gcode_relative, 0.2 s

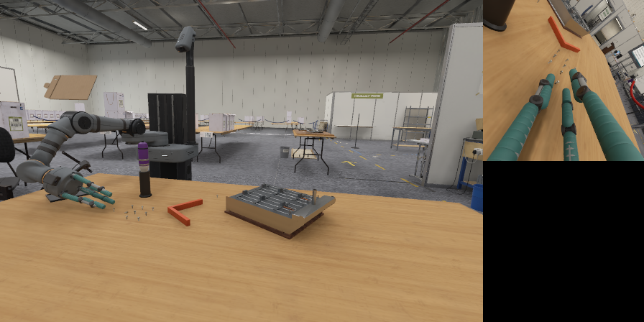R 663 169 798, 0 96 -28, 0 28 96, 34. Base. Camera 1300 749 1086, -96 -18 -19, -19 98 2

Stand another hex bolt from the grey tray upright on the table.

G91 G1 X-4.6 Y-13.0 Z0.7 A-4.0 B1.1 C-0.6 S33.8
